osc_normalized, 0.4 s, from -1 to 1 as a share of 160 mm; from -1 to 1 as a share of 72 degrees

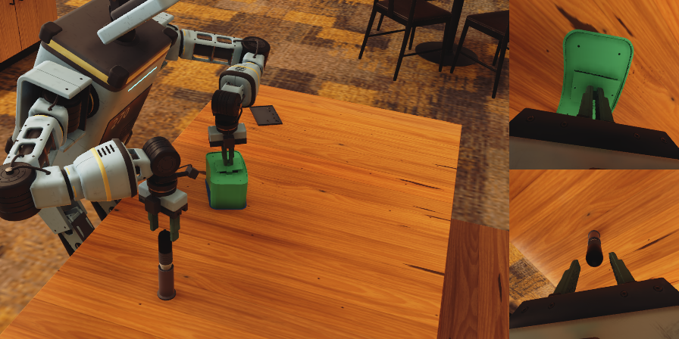R 396 -371 969, 1 0 -100, 96 -29 1, 54. L 380 114 877, 4 8 -100, 88 48 7, 7. Base. Camera 921 -1428 1923, -24 80 -55, 95 32 6

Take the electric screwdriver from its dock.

[0.000, -0.001, -0.318, 0.000, 0.000, 0.000, 0.02, -0.001, -0.005, -0.045, 0.000, 0.000, 0.000, 1.00, 0.000, 0.000, 0.000]
